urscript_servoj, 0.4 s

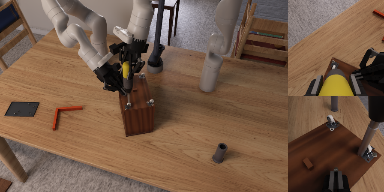R joints -32 43 -67 120 -10 13 71, 439 -26 208, 13 73 -67, 99 -17 0, 2. L joints 6 21 -43 77 18 69 167, 493 26 373, 25 -19 -95, -58 -81 1, 37. Camera 1150 309 967, -67 -22 -71, -32 95 1
servoj([-0.5510, 0.7507, -1.1695, 2.0952, -0.1674, 0.2217, 1.2333]) # right
rq_move(249) # right
servoj([0.1115, 0.3695, -0.7441, 1.3435, 0.3164, 1.2088, 2.9138]) # left
rq_move(145) # left

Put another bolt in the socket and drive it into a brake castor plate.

servoj([-0.5474, 0.7488, -1.1659, 2.0916, -0.1687, 0.2242, 1.2298]) # right
rq_move(255) # right
servoj([0.1206, 0.3624, -0.7455, 1.2840, 0.3129, 1.2727, 2.9132]) # left
rq_move(179) # left
